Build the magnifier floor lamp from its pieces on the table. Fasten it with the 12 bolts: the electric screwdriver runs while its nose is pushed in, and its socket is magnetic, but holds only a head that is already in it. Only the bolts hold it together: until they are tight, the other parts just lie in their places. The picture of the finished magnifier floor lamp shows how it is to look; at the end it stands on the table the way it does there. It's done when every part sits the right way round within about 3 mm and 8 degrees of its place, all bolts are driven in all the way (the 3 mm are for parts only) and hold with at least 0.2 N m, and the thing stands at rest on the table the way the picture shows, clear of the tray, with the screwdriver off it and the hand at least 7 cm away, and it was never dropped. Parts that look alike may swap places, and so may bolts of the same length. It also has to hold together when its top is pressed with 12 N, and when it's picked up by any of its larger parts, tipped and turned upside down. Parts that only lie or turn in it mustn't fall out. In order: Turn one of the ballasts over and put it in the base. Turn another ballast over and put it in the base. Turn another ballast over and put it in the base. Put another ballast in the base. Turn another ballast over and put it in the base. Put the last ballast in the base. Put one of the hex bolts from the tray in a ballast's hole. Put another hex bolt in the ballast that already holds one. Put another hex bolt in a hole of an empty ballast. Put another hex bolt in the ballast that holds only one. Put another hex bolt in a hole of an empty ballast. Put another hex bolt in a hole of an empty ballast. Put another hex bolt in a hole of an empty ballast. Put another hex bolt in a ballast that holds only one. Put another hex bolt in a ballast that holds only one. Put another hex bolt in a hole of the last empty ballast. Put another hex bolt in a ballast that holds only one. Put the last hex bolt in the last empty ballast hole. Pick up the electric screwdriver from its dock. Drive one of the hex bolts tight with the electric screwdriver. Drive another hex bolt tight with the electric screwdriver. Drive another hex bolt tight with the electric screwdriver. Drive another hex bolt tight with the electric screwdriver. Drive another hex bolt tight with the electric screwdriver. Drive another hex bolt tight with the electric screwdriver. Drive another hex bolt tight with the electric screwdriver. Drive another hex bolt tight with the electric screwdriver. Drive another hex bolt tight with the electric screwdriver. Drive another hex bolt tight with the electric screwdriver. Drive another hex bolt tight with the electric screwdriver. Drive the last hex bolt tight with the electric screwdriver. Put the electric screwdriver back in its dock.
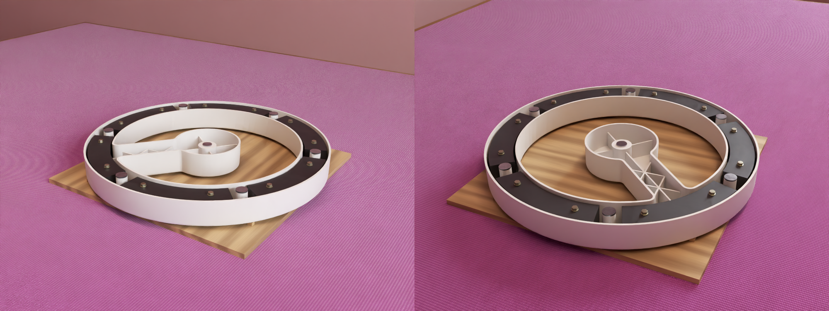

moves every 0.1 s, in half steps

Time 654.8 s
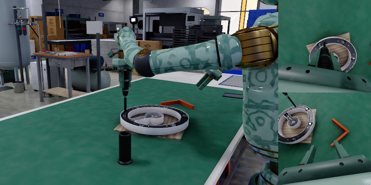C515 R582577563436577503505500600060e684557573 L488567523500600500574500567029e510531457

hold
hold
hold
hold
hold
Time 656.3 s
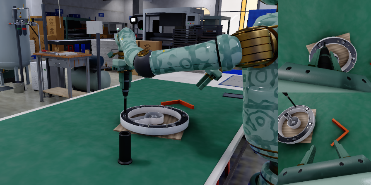C515 R582577563436577503505500600060e684557573 L488568523500600500574500567029e510532457

hold
L500508500
hold
hold
hold
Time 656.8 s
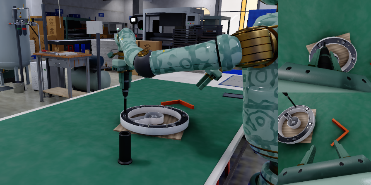C515 R582577563436577503505500600060e684557573 L488568523500600500574500567029e511532457

hold
L502508498
hold
hold
L500506500
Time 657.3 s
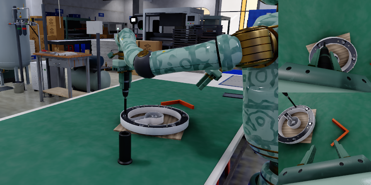C515 R582577563436577503505500600060e684557573 L488568523500600500574500567029e510532456

hold
hold
L500508500
hold
hold
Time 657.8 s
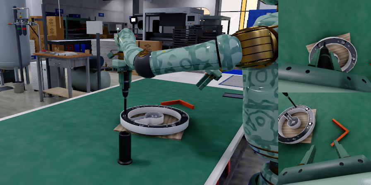C515 R582577563436577503505500600060e684557573 L488569523500600500574500567029e511532457

hold
hold
hold
hold
hold
L502498498
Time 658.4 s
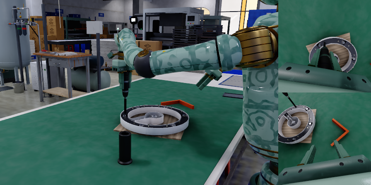C515 R582577563436577503505500600060e684557573 L488568523500600500574500567029e511532457

L502486498
L502470500
L505450507
L517454530
L531472557
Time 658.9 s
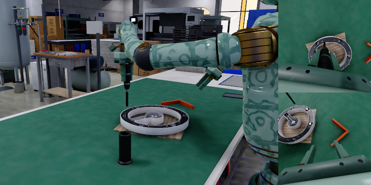C515 R582577563436577504505500600060e684557573 L491560528500600500574500567029e511526460

L532486565
L529492559
L522494540
L514496525
L505496512
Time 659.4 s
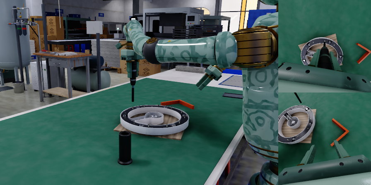C515 R582577563436577503505500600060e684557573 L497559540500600500574500567029e518522473

hold
hold
hold
hold
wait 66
L502506498
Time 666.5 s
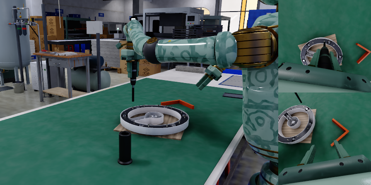C515 R582577563436577503505500600060e684557573 L497559540500600500574500567029e518522473

L502518498
L500524496
L500526496
L500518498
L502508500
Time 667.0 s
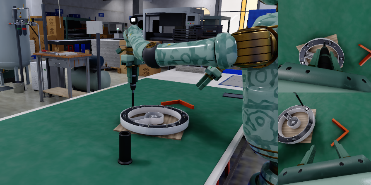C515 R582577563436577503505500600060e684557573 L497565540500600500574500567029e518526472

L502504500
L502504498
L500502498
L500500500
hold
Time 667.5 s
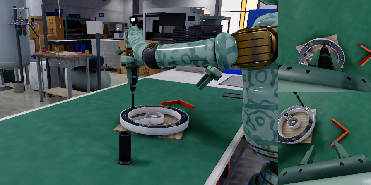C515 R582577563436577503505500600060e684557573 L497566540500600500574500567029e518527472

hold
L500502498
hold
hold
hold
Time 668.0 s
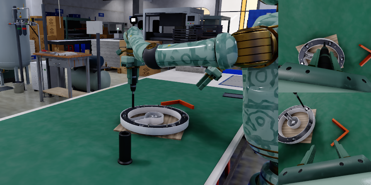C515 R582577563436577503505500600060e684557573 L497566540500600500574500567029e518527472

hold
hold
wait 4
L500504500
hold
L500506500e504510500
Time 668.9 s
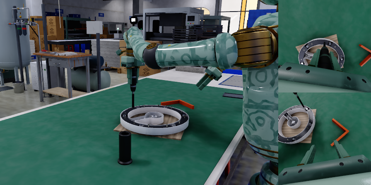C515 R582577563436577503505500600060e684557573 L497566540500600500574500567029e518527473

hold
L500506500
L500508500
hold
hold
